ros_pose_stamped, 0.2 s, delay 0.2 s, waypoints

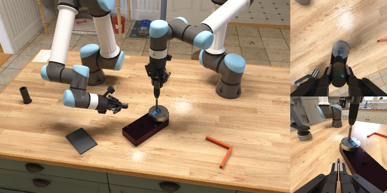R 412 -140 118, -45 77 -44, 86 50 0, 2. L 376 25 256, 0 0 -100, 50 87 0, 30. Camera 1408 142 1025, -76 -13 -64, -16 99 -1
right_pose: {position: {x: 0.4123, y: -0.1402, z: 0.1180}, orientation: {x: -0.424, y: -0.737, z: -0.262, w: 0.457}}
right_gripper: {position: 0.0019}
left_pose: {position: {x: 0.3758, y: 0.0251, z: 0.2561}, orientation: {x: 0.258, y: 0.966, z: -0.001, w: 0.003}}
left_gripper: {position: 0.0303}

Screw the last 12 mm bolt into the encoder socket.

right_pose: {position: {x: 0.4123, y: -0.1403, z: 0.1180}, orientation: {x: -0.424, y: -0.737, z: -0.263, w: 0.457}}
right_gripper: {position: 0.0000}
left_pose: {position: {x: 0.3756, y: 0.0245, z: 0.2523}, orientation: {x: 0.258, y: 0.966, z: -0.001, w: 0.003}}
left_gripper: {position: 0.0000}
